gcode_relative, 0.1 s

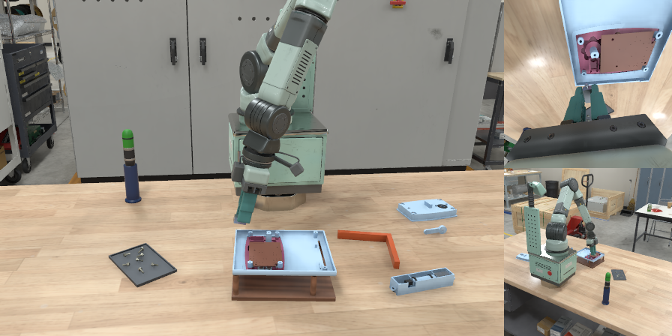R 347 -125 120, 0 -21 -98, 100 0 0, 15. Camera 1257 -218 573, -93 11 -35, 11 99 1

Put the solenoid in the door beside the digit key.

G91 G1 X5.2 Y7.7 Z-1.5 A-0.1 B0.1 C-1.6 S0.4
